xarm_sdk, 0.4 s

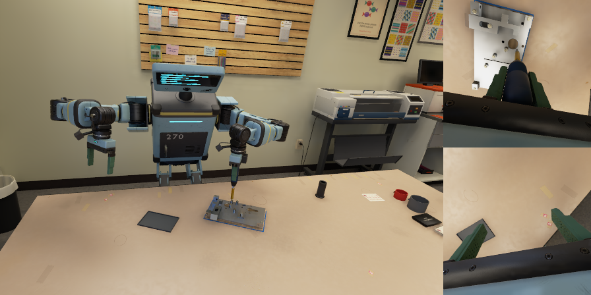R 454 -382 232, 12 -12 -98, -71 -70 0, 110. L 490 183 169, 0 -1 -100, -87 50 0, 34. Base. Camera 1467 -184 731, -89 27 -38, 26 96 7
right.set_servo_cartesian([453.6, -381.8, 231.5, -179.9, -10.1, -45.3])
right.set_gripper_position(850)
left.set_servo_cartesian([490.5, 183.0, 169.3, -179.8, -0.4, -119.7])
left.set_gripper_position(260)
base.move(0.0, 0.0, 0.0)

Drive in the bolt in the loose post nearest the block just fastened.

right.set_servo_cartesian([453.5, -381.9, 231.6, -179.9, -10.1, -45.3])
left.set_servo_cartesian([489.7, 183.4, 168.3, -179.8, -0.4, -119.7])
left.set_gripper_position(1)
